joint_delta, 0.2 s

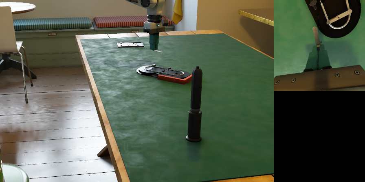R joints -60 81 105 96 101 76 20, 855 177 95, -1 0 -100, -86 -51 0, 6. Torso joints 435. Base. Camera 405 -1727 578, 18 92 -34, 98 -19 0

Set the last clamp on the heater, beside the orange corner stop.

R548503502489495492638494
